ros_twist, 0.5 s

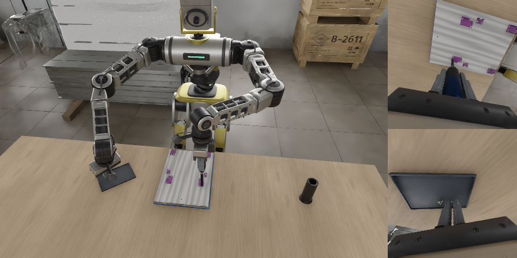R 520 -328 784, -20 -28 -94, 82 -58 0, 6. L 518 81 907, 0 -1 -100, -100 -4 0, 31. Base. Camera 1140 176 1590, -76 -15 -63, -17 99 -3

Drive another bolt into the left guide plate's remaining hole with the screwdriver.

right_twist: {linear: {x: 0.005, y: 0.001, z: 0.011}, angular: {x: 0.05, y: -0.05, z: 0.00}}
right_gripper: {position: 0.012}
left_twist: {linear: {x: 0.000, y: 0.000, z: 0.000}, angular: {x: 0.00, y: 0.00, z: 0.00}}
left_gripper: {position: 0.000}
cmd_vel: {linear: {x: 0.000, y: 0.000}, angular: {z: 0.000}}
